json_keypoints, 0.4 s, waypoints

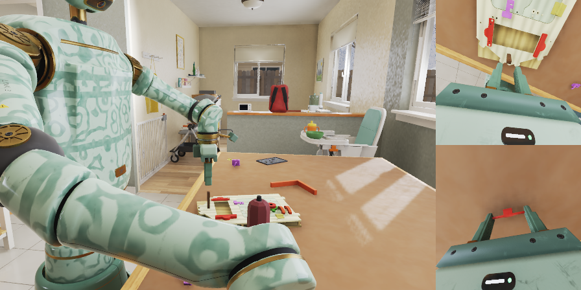R 538 -473 30, 0 -1 -100, -80 -60 1, 64. L 374 134 119, 0 0 -100, 26 -97 0, 25. Base. Camera 529 -715 410, -14 97 -20, 99 14 0
{"right": {"points": [538.3, -471.6, 150.0, 571.6, -447.2, 29.7, 504.3, -498.0, 30.4]}, "left": {"points": [373.4, 134.0, 238.5, 379.5, 112.3, 118.5, 367.6, 156.1, 118.6]}, "base": [0.0, 0.0, 0.000]}

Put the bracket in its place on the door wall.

{"right": {"points": [536.5, -460.2, 304.3, 566.4, -438.4, 184.1, 506.0, -483.9, 184.6]}, "left": {"points": [373.2, 134.1, 238.6, 379.3, 112.3, 118.6, 367.5, 156.1, 118.7]}, "base": [0.0, -0.2, 0.000]}
